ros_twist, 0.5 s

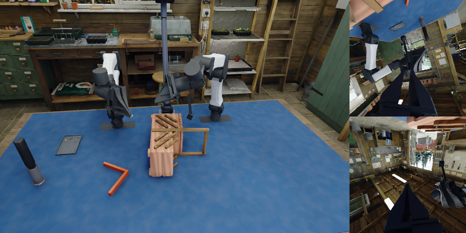R 404 -198 289, 75 66 0, -65 74 -18, 1. L 368 -81 324, -22 -92 -32, 80 -36 49, 15. Camera 1113 -134 744, -82 14 -55, 15 99 2

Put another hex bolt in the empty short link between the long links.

right_twist: {linear: {x: -0.058, y: 0.134, z: 0.043}, angular: {x: -0.24, y: -0.51, z: 0.74}}
right_gripper: {position: 0.000}
left_twist: {linear: {x: 0.017, y: -0.008, z: 0.004}, angular: {x: -0.04, y: -0.04, z: 0.01}}
left_gripper: {position: 0.015}
